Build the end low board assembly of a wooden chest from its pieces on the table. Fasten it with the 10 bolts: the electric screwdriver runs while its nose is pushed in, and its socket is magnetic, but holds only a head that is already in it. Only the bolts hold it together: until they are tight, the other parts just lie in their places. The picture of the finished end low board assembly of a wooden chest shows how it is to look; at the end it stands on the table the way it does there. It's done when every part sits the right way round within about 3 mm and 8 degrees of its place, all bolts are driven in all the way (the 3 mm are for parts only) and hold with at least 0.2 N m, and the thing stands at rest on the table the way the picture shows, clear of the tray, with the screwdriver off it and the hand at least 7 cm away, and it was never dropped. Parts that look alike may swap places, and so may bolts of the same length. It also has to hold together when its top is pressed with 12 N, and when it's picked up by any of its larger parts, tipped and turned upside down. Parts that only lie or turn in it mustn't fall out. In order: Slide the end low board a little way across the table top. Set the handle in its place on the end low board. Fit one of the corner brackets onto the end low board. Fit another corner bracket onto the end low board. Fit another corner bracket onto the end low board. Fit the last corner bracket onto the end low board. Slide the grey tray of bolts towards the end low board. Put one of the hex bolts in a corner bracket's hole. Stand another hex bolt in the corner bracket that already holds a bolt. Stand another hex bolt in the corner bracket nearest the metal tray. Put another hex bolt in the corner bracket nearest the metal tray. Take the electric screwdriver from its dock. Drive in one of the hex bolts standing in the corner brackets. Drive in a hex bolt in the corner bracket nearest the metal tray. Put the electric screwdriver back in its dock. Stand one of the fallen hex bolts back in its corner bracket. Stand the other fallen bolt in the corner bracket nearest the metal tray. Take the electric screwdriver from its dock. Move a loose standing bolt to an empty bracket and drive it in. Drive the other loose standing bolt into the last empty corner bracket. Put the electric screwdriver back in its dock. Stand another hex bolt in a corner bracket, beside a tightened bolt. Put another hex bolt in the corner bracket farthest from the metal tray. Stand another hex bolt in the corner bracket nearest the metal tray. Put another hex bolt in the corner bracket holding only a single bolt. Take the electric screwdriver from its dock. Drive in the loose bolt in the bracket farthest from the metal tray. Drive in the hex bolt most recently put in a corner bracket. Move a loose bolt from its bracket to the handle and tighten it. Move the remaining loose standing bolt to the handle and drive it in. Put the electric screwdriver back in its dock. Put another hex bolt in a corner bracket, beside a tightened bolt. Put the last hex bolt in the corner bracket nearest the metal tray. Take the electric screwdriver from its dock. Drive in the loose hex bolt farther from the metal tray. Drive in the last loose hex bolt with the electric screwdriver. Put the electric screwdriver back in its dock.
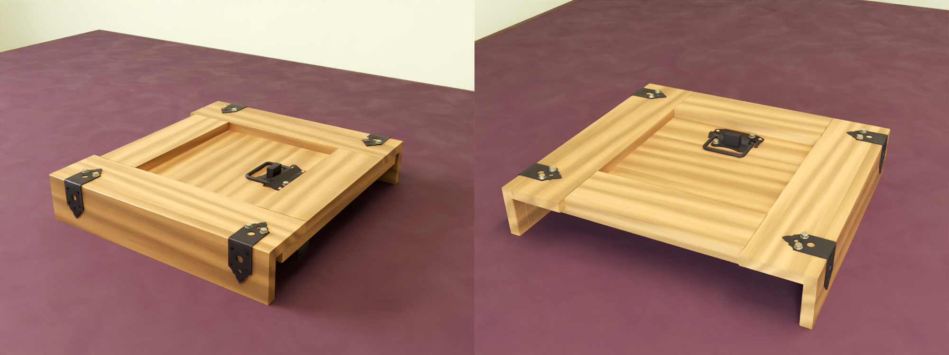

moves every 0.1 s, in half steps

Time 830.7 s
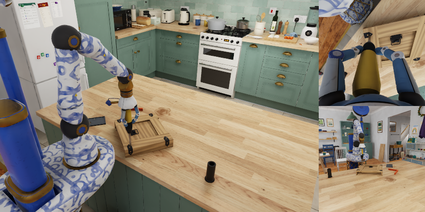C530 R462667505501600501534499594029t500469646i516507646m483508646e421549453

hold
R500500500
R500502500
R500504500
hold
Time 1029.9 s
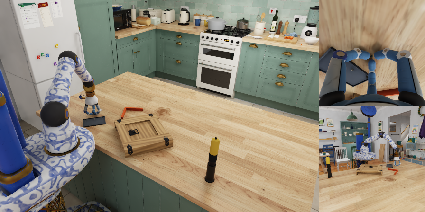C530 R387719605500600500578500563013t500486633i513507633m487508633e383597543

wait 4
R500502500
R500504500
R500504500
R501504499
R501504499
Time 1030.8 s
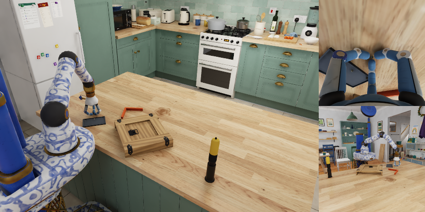C530 R387720605500600500578500563013t500486633i513507633m487508633e383598544

hold
R500500500
Rt500499500
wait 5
Rt500505500i496497500m504498500
hold
Ri496497500m504497500
Rt500504500i496498500m504497500
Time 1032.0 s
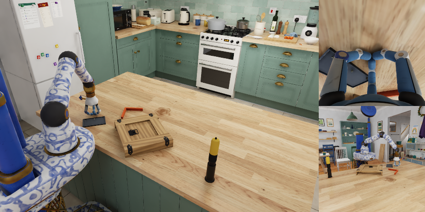C530 R387720605500600500578500563005t500490632i509505633m491506632e383598544

Rt500504500i496498500m504497500
Rt500504500i498499500m502499500
Rt500501499i498499498m502499498
Rt500502497i495497495m505498495
Rm505498496
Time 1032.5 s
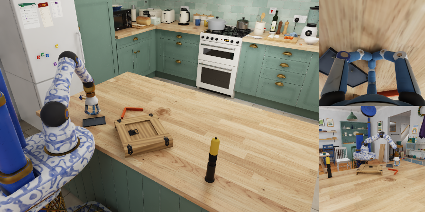C530 R387720605500600500578500563001t500492632i507504632m492504632e383598544

Ri496498497m504498497
hold
Rm503498498
hold
hold
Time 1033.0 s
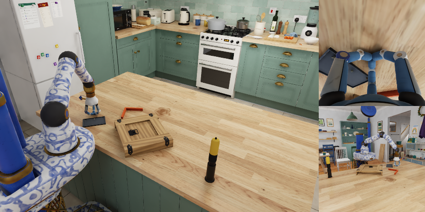C530 R387720605500600500578500563001t500492632i507504632m493504632e383598544

hold
hold
hold
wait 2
R500496500t500501499
R500488500
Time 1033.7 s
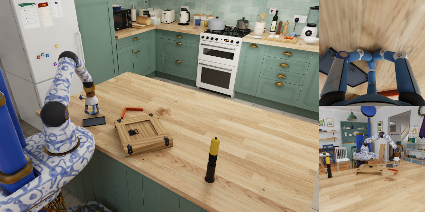C530 R387719606500600500578500563001t500492632i507504632m493504632e383598544

R500474500
R501458499t500502499i496498497
R504442496
R512424489
R526422476
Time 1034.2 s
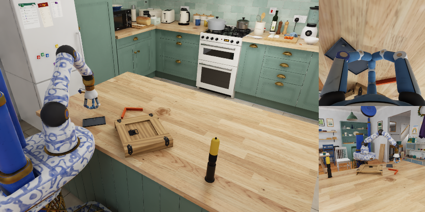C530 R389704604500600500578500563001t500491632i507504632m493504632e383589539

R551444455499496499500
R572470442499494499500
R579490438499494501500
R582500438499494501500
R582504438
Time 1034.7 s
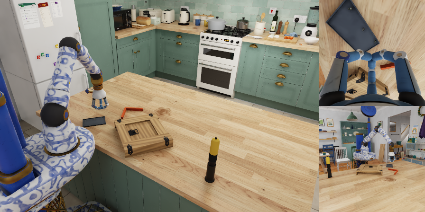C530 R406699590500600500575500566001t500491632i507504632m493504632e393576529

R580502436499496499500
R580500434499494499500
R580498434499494499500i496497497
R579498435499496501500
R579498435499496501500
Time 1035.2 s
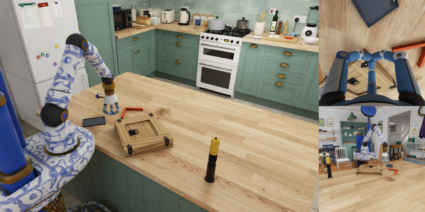C530 R429699571500600500572500570001t500491632i507504632m493504632e405571521

R579500435499494499500
R580498436499494499500
R580498434499494499500i497498498
R582498432500496500500
R582498435500496500500
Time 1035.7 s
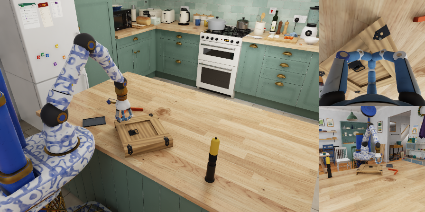C530 R451699554500600500568500573001t500491632i507504632m493504632e417568512

R583500437499496501500
R582500438497494500500
R580500436499494499500
R580500434500496500500
R575504436500496500500
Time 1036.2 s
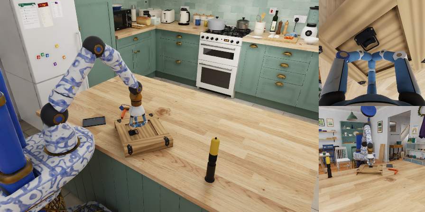C530 R472699536499600500564501576001t500491632i507504632m493504632e429569503

R569512445499496499500
R552522460499496499500
R529532478
R507534493
R500528500
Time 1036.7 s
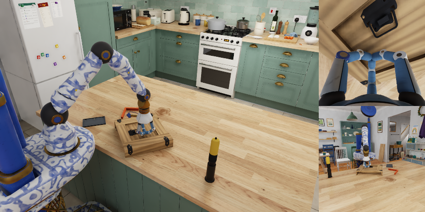C530 R481705529500600499563501578001t500491632i507504632m493504632e438575500

R500518500
R500512500
R499508501
R499504501501500499500
hold
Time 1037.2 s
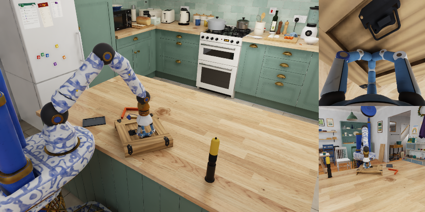C530 R481709529500600499563500578001t500491632i507504632m493504632e440576501

hold
R500500500
hold
Rt500501499i498498499m502498498
Rt500501500i499499500m501499500
Rt500499500i501500500m499500500
Rt500498500i501501500m499501500
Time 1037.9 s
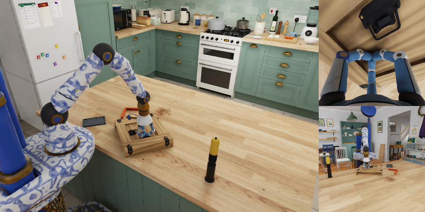C530 R481709529501600500563500578002t500491632i507504632m492504632e440576501

Rt500497500i502501500m498502500
Rt500497500i503502500m497502500
Rt500497500i504503500m496502500
Rt500497500
Ri503502500
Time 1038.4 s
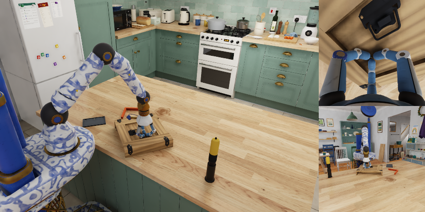C530 R481709529500600500563500578011t500486632i511507632m488507632e440576501

Rm499501500
hold
Rt500499501
R500498500i500500501
R500492500
R501486499m499500500
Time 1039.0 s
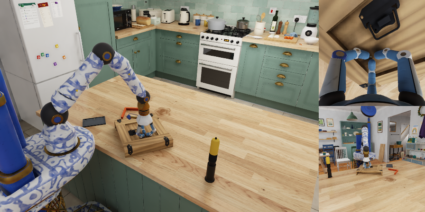C530 R481708529500600500563500578014t500485633i513507633m488507632e439576501

R501482499500502500500
R503484497500508500500
R502488496500516500500
R500494497500524500500
R500494494500534500500
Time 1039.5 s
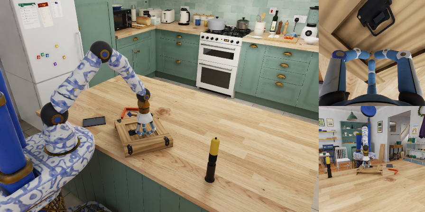C530 R482705528501600500573500568014t500485633i513507633m487507632e437574500

R502494493500542500500
R503492492500548500500
R503492492499554501500
R505492490500554500500
R505492490500552500500
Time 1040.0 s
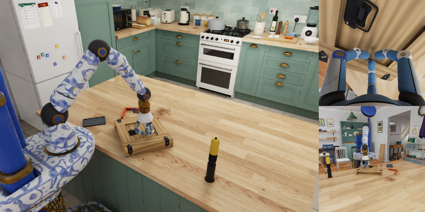C530 R484703524500600500596500527014t500485633i513507633m487507632e435573502

R503492492500550500500
R502492493500546500500
R502492493500538500500
R502494493500532500500
R502496496500526500500
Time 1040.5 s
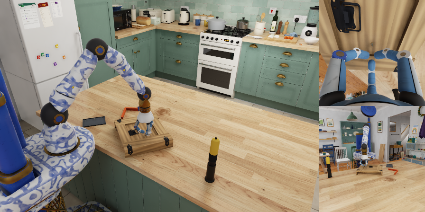C530 R485701521500600500600500490014t500485633i513507633m487507632e432572504

R501496499500518500500
R501498499
hold
hold
hold
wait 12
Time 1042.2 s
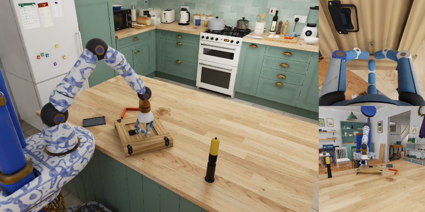C530 R485701521500600500599500485014t500485633i513507633m487507632e432572504

R499500501496498498500
R497504506490492495500
R495508510485488492500
R494512511479484489500
R492512512478480488500
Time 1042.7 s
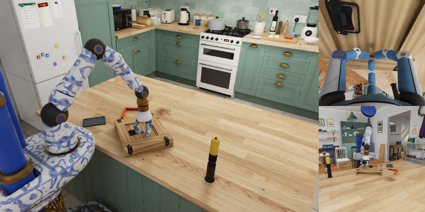C530 R485702522506599488600493496014t500485633i513507633m487507632e428574511

R492512515478478488500
R494510514478480488500i501500500
R495508513479484489500
R495508510483488491500
R497508506489492494500
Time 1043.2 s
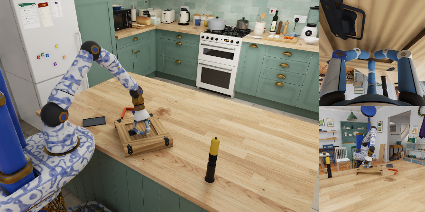C530 R484704525518595473598485513015t500485633i514507633m487507632e419580524

R498508504494494497500
R499510501
R500510500
hold
hold
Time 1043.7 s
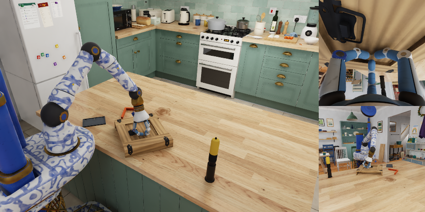C530 R484706526519594472598484515015t500485633i514507633m487507632e418582526

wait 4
R499502501
R500504500
R499504499
R500504497
R500504500
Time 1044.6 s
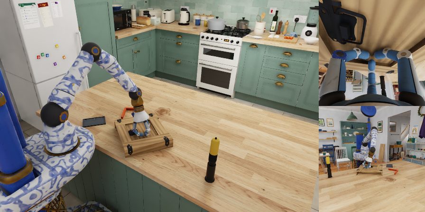C530 R484707525519594472598484515015t500485633i514507633m487507632e419582526

R500506500
R500500500
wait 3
Ri500501500
hold
hold
Rt500501500i499499500m501500500
R500502500t500505500i496497500m504498500
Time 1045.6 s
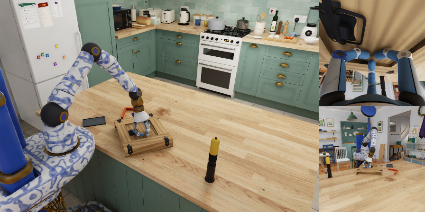C530 R484707526519594472598484515014t500485633i513508633m487507632e419582527

R501504499
R501504499t500505500i496497500m504498500
Rt500504500i496497500m504498500
Rt500504500m504498500
Rt500504500i496498500m504498500
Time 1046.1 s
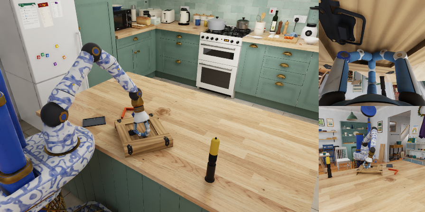C530 R484708525519594472598484515001t500492633i507504633m492505633e419583527

Rt500500499i499499499m501499499
Rt500502497i496497496m504497496
hold
Rt500503498m504498497
hold
hold
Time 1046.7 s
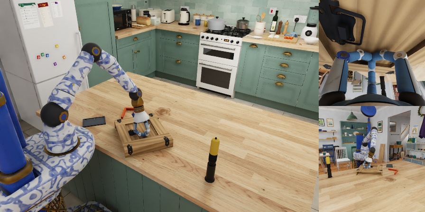C530 R484708525519594472598484515001t500492632i507504632m493504631e419583527

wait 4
Rm503499499
hold
hold
R499494499
R499488499
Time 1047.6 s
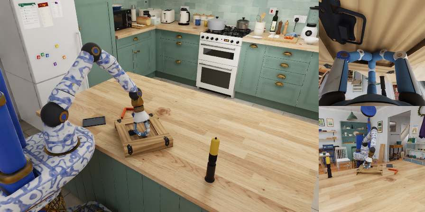C530 R484707525519594472598484515001t500492632i507504632m492504632e419582526

R499482499500502500500
R501480499504504502500m503498498
R503486494511510506500t500503498
R505494490517516509500
R506498486525522512500
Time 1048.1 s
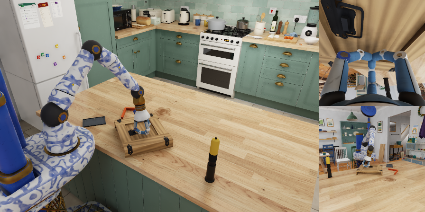C530 R484704524513597479599488504000t500492632i507504632m492504632e422578521

R506498483528524515500i496497497
R506498483526522514500
R505500487524520511500
R505500490518514508500
R506500492511510506500m504498498
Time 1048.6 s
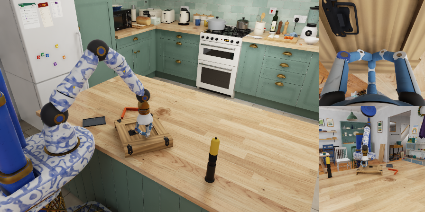C530 R485705521501600498599498486000t500493632i507504632m492504632e432574507

R505504490
R503506489503502503500
R503504489
R503500492
R502500493
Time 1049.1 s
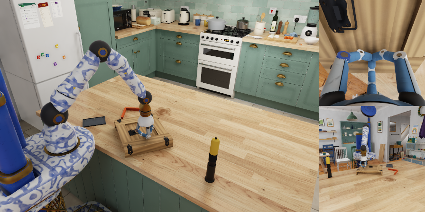C530 R486705518499600500599501484000t500493632i507504632m493504633e435575504

hold
R500498500
R500494503
R497490506
R491486511m504498497
